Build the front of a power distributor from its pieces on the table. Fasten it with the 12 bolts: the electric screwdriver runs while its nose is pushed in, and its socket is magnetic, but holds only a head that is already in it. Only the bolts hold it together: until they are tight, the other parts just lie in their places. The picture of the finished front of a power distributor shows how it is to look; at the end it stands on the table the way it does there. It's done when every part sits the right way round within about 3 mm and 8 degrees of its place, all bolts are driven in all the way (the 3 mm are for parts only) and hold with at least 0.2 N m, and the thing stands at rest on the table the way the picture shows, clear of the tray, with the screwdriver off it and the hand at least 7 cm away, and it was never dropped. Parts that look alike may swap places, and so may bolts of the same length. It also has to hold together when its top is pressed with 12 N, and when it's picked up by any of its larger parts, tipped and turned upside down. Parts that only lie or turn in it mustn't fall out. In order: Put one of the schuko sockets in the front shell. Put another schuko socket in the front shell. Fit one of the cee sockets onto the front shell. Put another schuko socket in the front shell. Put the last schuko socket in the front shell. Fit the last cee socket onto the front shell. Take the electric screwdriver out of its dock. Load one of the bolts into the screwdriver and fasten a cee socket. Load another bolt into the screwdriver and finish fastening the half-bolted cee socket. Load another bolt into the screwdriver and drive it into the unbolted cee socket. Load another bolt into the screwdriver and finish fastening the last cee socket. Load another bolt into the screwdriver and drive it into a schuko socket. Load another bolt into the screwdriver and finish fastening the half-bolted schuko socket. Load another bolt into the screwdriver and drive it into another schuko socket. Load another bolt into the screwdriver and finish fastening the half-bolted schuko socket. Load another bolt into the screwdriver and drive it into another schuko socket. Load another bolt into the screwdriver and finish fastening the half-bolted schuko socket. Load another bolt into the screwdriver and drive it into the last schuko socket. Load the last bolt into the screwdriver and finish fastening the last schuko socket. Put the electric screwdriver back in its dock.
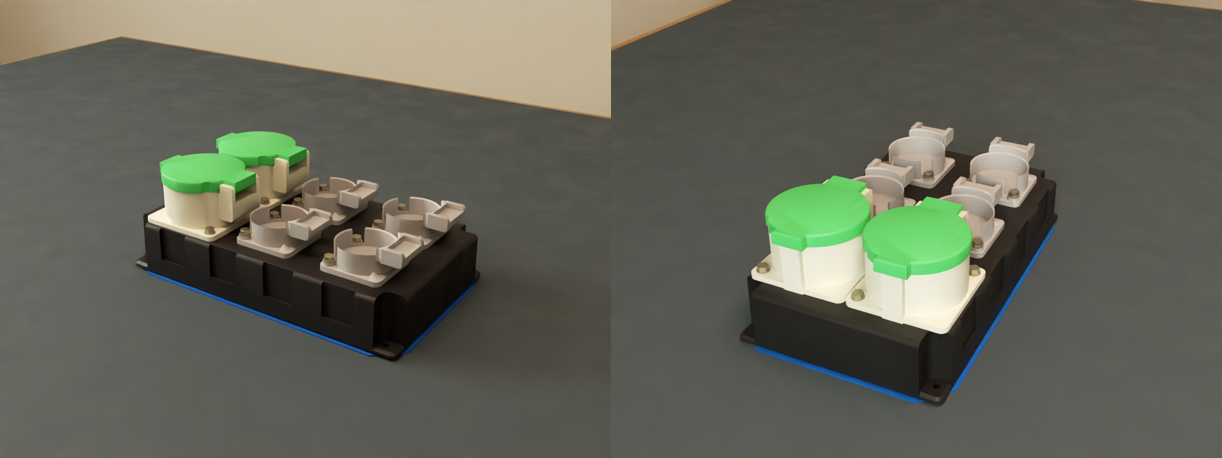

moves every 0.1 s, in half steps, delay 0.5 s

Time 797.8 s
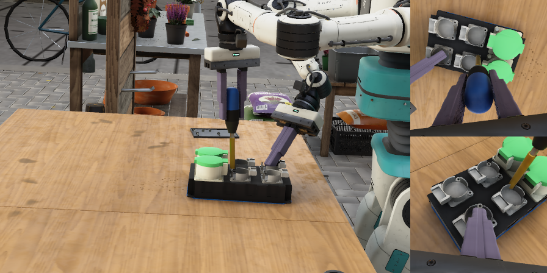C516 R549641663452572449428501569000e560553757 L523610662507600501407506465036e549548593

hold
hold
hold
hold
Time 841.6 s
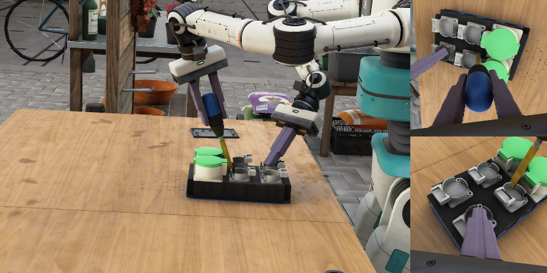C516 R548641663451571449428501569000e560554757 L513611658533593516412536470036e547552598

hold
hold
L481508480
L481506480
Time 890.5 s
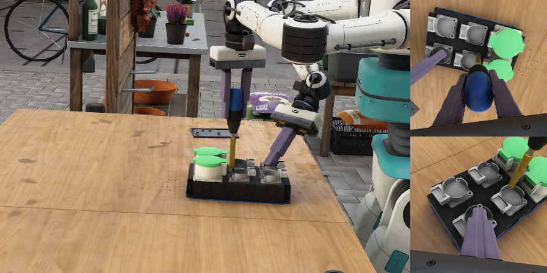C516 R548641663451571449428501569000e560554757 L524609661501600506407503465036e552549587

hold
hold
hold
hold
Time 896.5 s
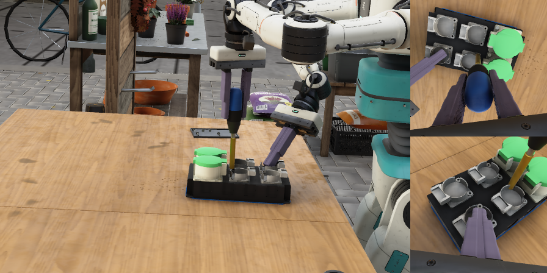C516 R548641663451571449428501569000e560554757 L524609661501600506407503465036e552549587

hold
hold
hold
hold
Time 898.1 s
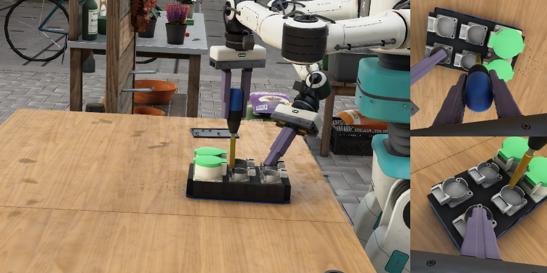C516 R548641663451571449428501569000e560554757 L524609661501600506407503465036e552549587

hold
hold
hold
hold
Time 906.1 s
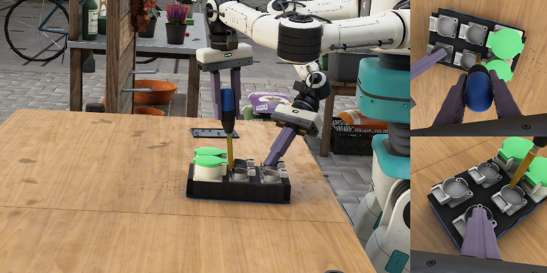C516 R548641663451571449428500569000e560554757 L520609660512599506408513464036e550550591

hold
hold
hold
hold
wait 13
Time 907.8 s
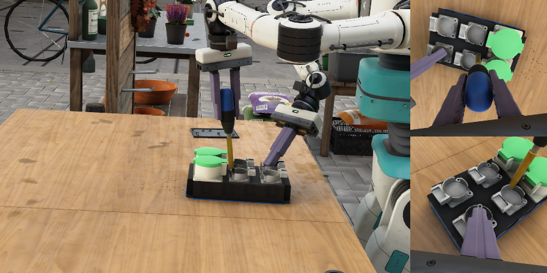C516 R548641663451571449428500569000e560554757 L520609660512599506408514464036e550550591

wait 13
L489490496504498489500
L486490494505498488500
L486490494505498487500e498492505
L483490493506498486500
L482490491506498486500
L482490491506498486500
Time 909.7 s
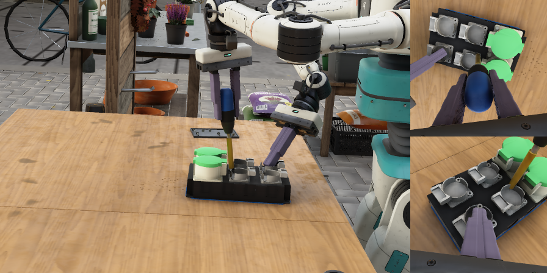C516 R548641663451571449428500569000e560554757 L520609660512599506408514464036e550550591

hold
R507538505
L486490494504496489500
hold
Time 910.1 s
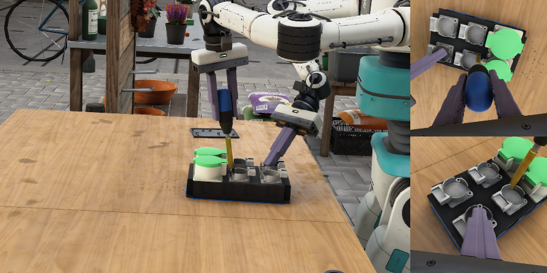C516 R548641663451570449428500569000e560554757 L518609660516598508408518465036e549549592

hold
hold
hold
hold
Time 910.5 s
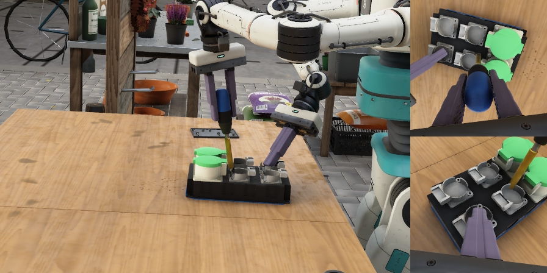C516 R548641663451570449428500569000e560554757 L518609660518598508408519465036e549549592

hold
hold
hold
hold
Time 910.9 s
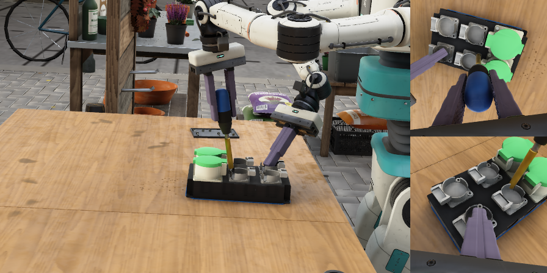C516 R548641663451570449428500569000e560554757 L518609660518598508408520465036e549549593

hold
hold
hold
hold
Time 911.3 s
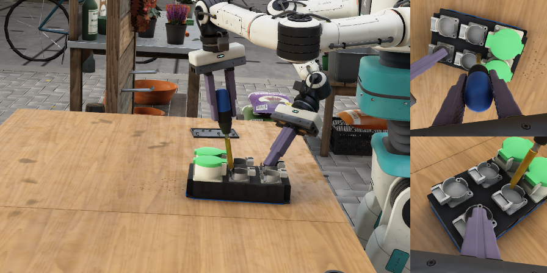C516 R548641663451570449428500569000e560554757 L518609660518598508409520465036e549549593

hold
hold
hold
hold
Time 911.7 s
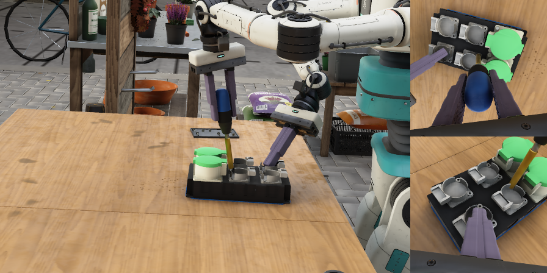C516 R548641663451570449428500569000e560554757 L518609660518598508408520465036e549549593

hold
hold
hold
hold
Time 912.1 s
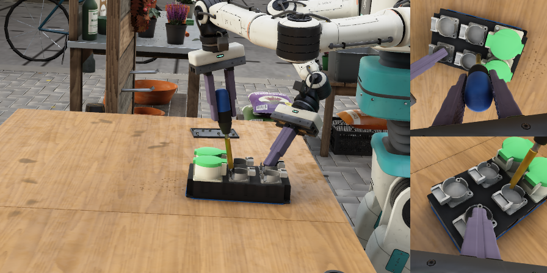C516 R548641663451570449428500569000e560554757 L518609660518598508409520465036e549549593

hold
hold
hold
hold
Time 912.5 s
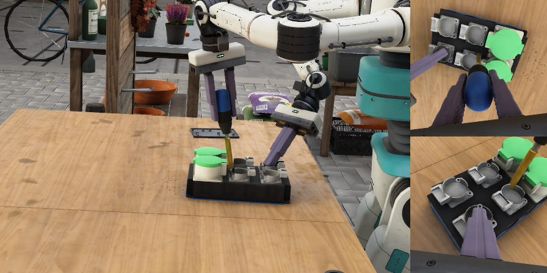C516 R548641663451570449428500569000e560554757 L518609660518598508408520465036e549549593

hold
hold
hold
hold
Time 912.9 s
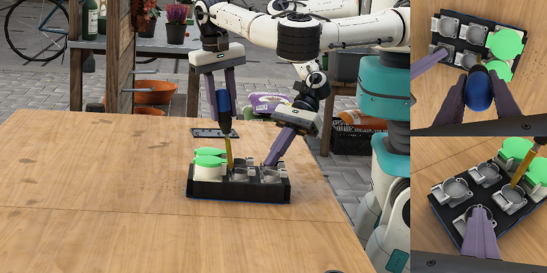C516 R548641663451570449428500569000e560554757 L518609660518598508409520465037e549549593

hold
hold
hold
hold
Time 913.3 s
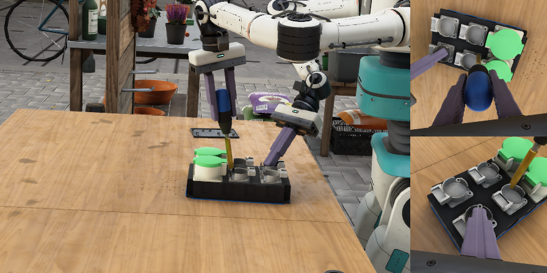C516 R548641663451570449428500569000e560554757 L518609660518598508408520465036e549549593

hold
hold
hold
hold
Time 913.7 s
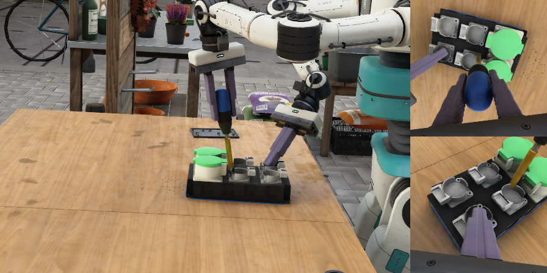C516 R548641663451570449428500569000e560554757 L518609660518598508409520465036e549549593

hold
hold
hold
hold
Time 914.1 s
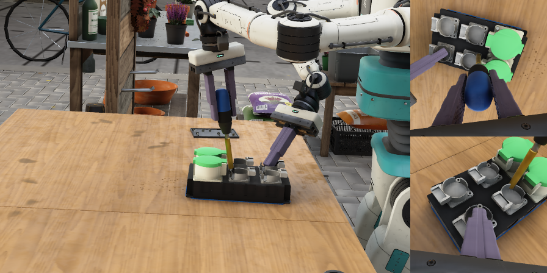C516 R548641663451570449428500569000e560554757 L518609660518598508409520465037e549549593

L483494493505498488500
L479494490506498486500
L479494490508496485500
hold
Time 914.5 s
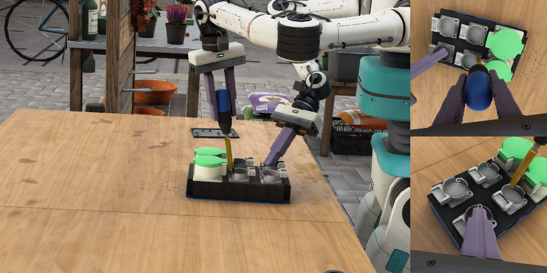C516 R548641663451570449428500569000e560554757 L518609660518598508409520465037e549549593

L492492497
L495490498504500494500
hold
hold
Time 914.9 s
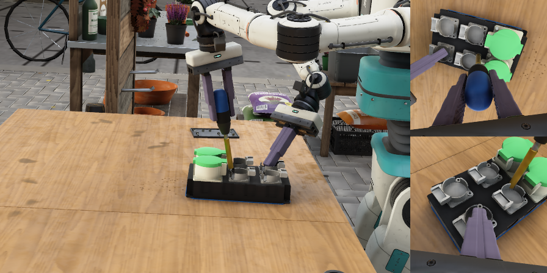C516 R548641663451570449428500569000e560554757 L516609659521597510409523465036e549550593

hold
hold
hold
hold
hold
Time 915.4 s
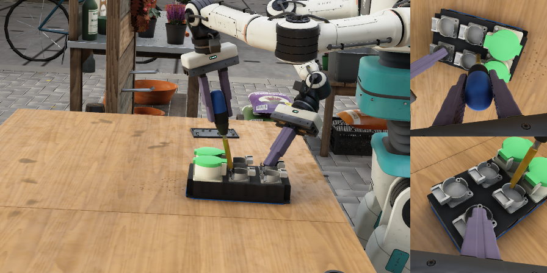C516 R548641663451570449428500569000e560554757 L516609658523597511410526465036e549550594

hold
hold
hold
hold
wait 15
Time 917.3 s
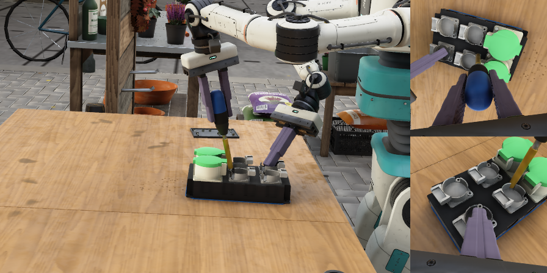C516 R548641663451570449428500569000e560554757 L516610658523597511410526465036e549550594

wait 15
L495490498
hold
hold
L497488499500498496500
L498486501499500498500
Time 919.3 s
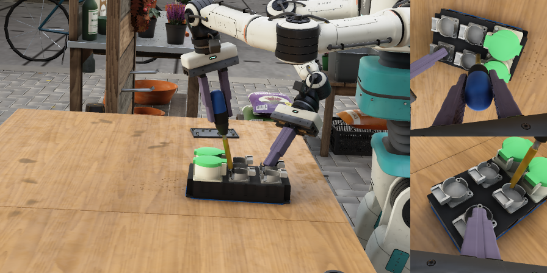C516 R548641663451570449428500569000e560554757 L516610658523597511410526465036e549550594

L501484502498500501500
L501482502
L498482501497500499500
hold
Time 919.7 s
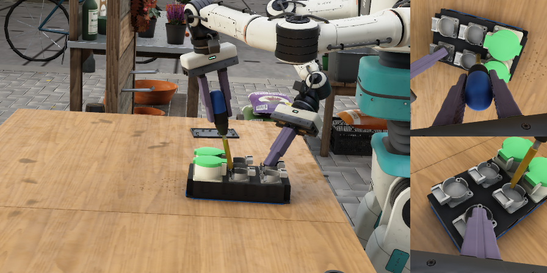C516 R548641663451570449428500569000e560554757 L515610658524596512410526465036e549550594

R507536505
hold
hold
hold
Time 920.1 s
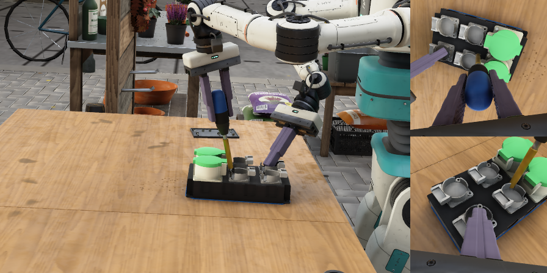C516 R548641663451571449428500569000e560554757 L516609659522597511410524464036e549550593

hold
hold
hold
hold
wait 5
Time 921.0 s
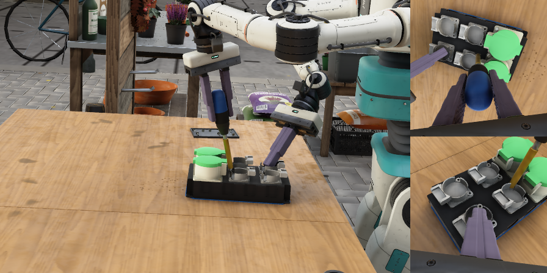C516 R548641663451571449428500569000e560554757 L516609659522597510410524464036e549550593

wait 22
L497482499
L501480502498502501500
L504478503497502504500
hold
hold
hold
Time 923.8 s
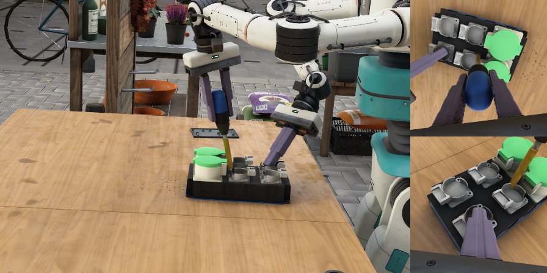C516 R548641663451571449428500569000e560554757 L516609659522597510410524464036e549550593

hold
hold
hold
hold
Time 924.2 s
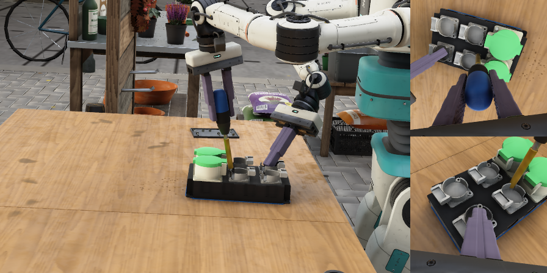C516 R548641663451571449428500569000e560554757 L517609659520598510409522464036e549550592

hold
hold
hold
hold
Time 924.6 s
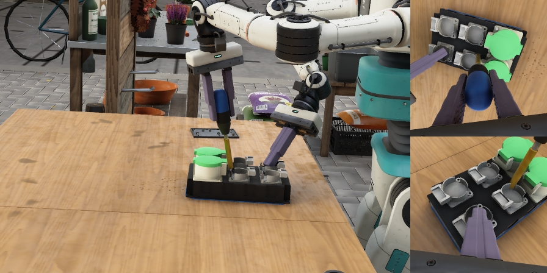C516 R548641663451571449428500569000e560554757 L517609659520598510409522465036e549550592

hold
hold
hold
hold
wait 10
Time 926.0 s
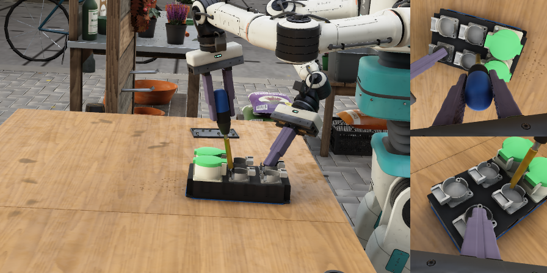C516 R548641663451571449428500569000e560554757 L517609659519598509409521465036e549549592

hold
hold
hold
hold
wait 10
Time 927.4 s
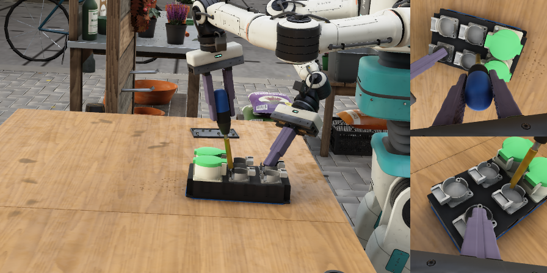C516 R548641662451571449428500569000e560554757 L517609659519598509409521465036e549549592

hold
hold
hold
hold
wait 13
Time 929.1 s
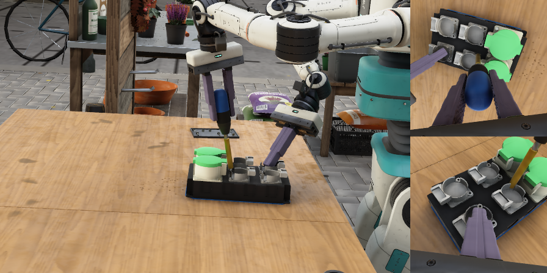C516 R548641662451571449428500569000e560554757 L517609659519598509409521465036e549549592

hold
hold
hold
hold
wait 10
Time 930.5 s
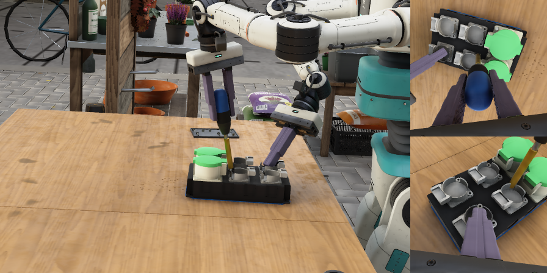C516 R548641662451571449428500569000e560554757 L517609659519598509409521465036e549549592

hold
hold
hold
hold
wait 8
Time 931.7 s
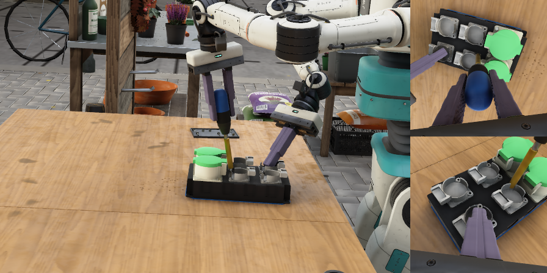C516 R548641662451571449428500569000e560554757 L517609659519598509409521465036e549549592

hold
hold
hold
hold
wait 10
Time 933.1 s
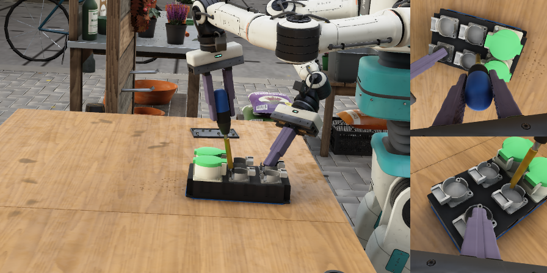C516 R548641662451571449428500569000e560554757 L517609659519598509409521465036e549549592

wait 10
L498480496501500497500
L499482494504498500500
L501482493506498499500
L501482493507500501500
L501482497503500501500
L499482503499500498500
L497482508494500496500
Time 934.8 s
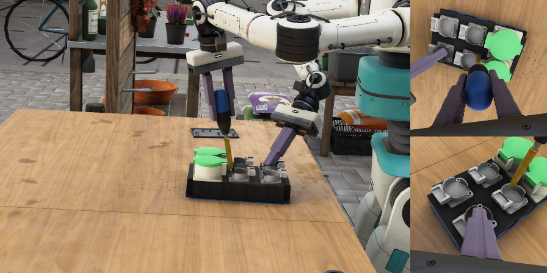C516 R548641662451571449428500569000e560554757 L517609659519598510409521465036e550549592

L496482511492500497500
L497482513492500497500
L498482510492502497500
L498482505496500497500
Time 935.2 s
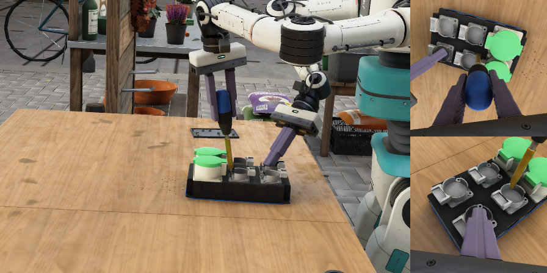C516 R548641662451570449428501569000e560554757 L518609658517598512409520465036e551550589

L497482499503500496500
L496482496504500496500
L496482496504500496500
L496482497503500496500
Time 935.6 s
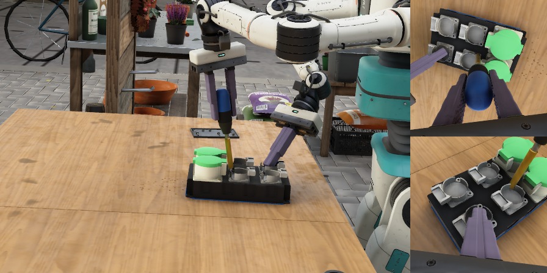C516 R548641662451570449428501569000e560554757 L518609660517598507409518464036e549549593

hold
hold
hold
hold
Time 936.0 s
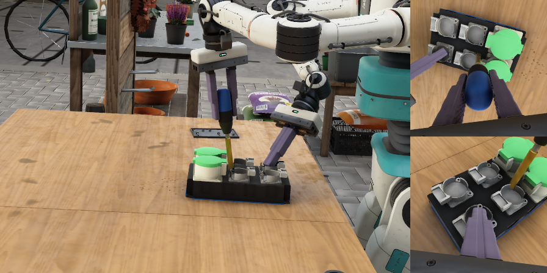C516 R548641662451570449428500569000e560554757 L518609660516599507408517464036e549549592

hold
hold
hold
hold
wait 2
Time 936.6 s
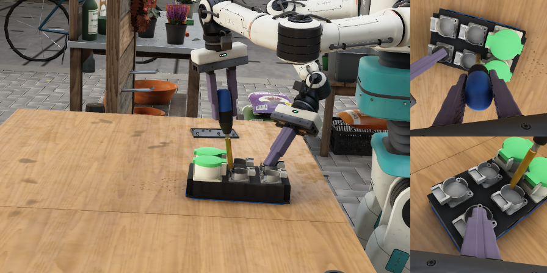C516 R548641662451570449428500569000e560554757 L518609660515598508408517465036e550549592

hold
hold
hold
hold
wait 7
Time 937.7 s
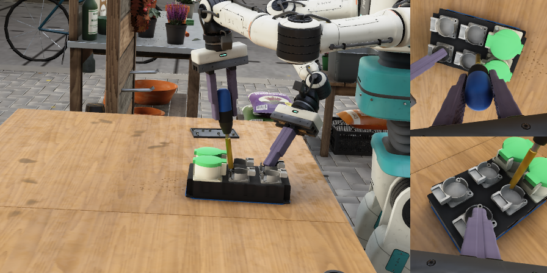C516 R548641662451570449428501569000e560554757 L518609660516598508408517465036e550549592

hold
hold
hold
hold
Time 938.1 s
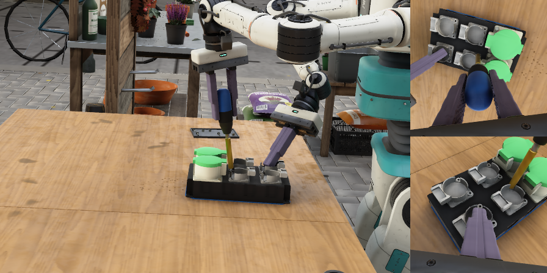C516 R548641662451570449428501569000e560554757 L518609660515598508408517465036e550549592

hold
hold
hold
hold
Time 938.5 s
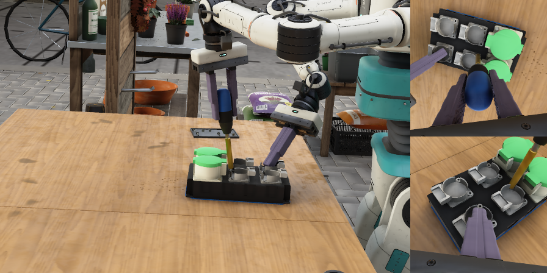C516 R548641662451570449428501569000e560554757 L518609660515598508408517465036e550549592

hold
hold
hold
hold
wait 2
